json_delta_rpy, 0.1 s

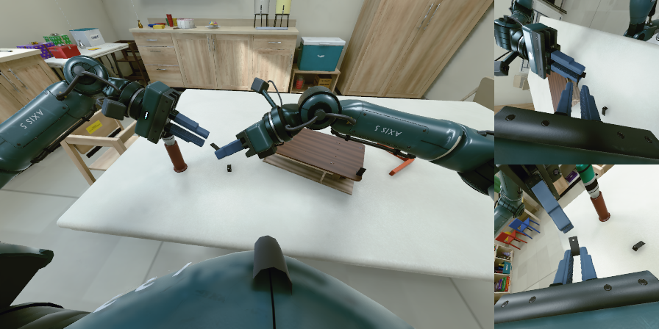R 389 92 191, 0 83 -55, 91 -22 -34, 14. L 401 142 219, 0 -84 -55, -17 54 -82, 14. Base. Head 6 45. Camera 110 9 436, 70 7 -71, 10 -99 0

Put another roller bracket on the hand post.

{"right": {"grip": 0.08}, "left": {"position": {"x": 0.4, "y": -2.4, "z": -2.4}}}
